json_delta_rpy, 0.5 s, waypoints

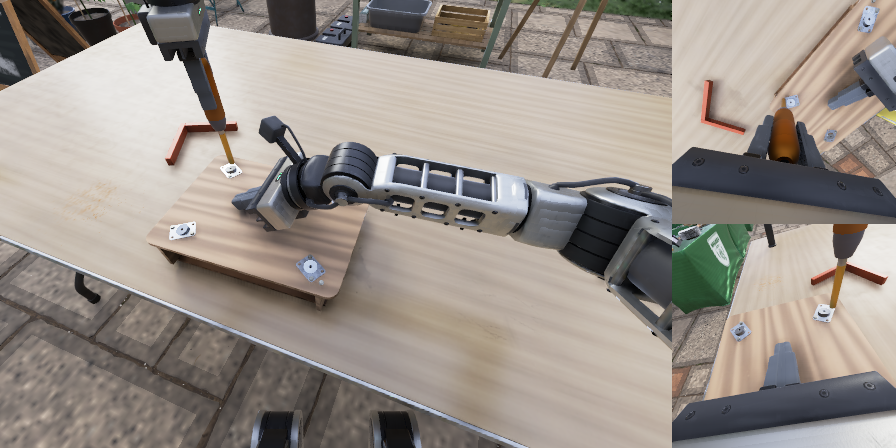R 444 152 78, 27 81 -52, 95 -31 1, 0. L 553 194 201, 0 -1 -100, -98 -18 0, 30. Base. Head 0 52. Camera 114 0 440, 62 0 -79, 0 -100 0

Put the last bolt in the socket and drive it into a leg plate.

{"right": {"position": {"x": 0.8, "y": -0.2, "z": -1.6}, "rotation": {"roll": -0.1, "pitch": 0.2, "yaw": -0.1}, "grip": 0.03}, "left": {"position": {"x": 1.0, "y": 0.1, "z": -10.0}, "rotation": {"roll": -0.4, "pitch": 0.0, "yaw": -0.1}, "grip": 0.00}, "head": {"pan": -0.1, "tilt": 0.0}}
